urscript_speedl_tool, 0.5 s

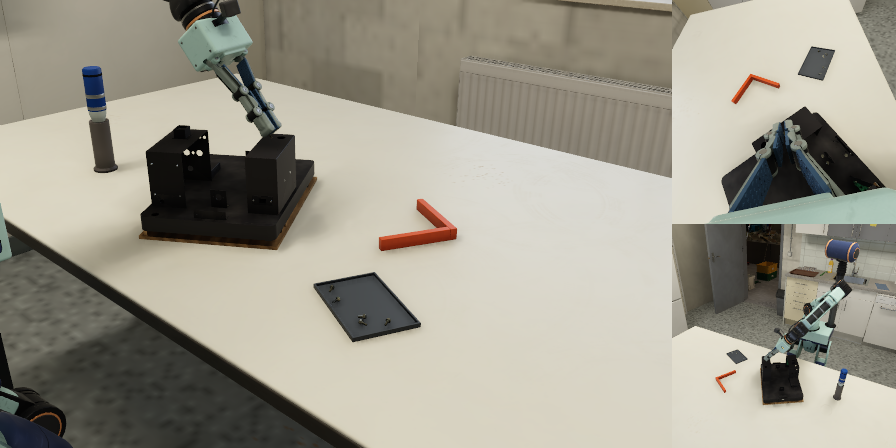R -114 338 1123, 53 78 -33, -53 0 -85, 5. Base. Camera 514, 0 42 91, 100 0 0

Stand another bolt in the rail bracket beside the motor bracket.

speedl(in_tool([-0.014, 0.028, -0.011, 0.63, -0.43, -1.01]), a=5)
rq_move(255)
set_base([0.000, 0.000, 0.000])
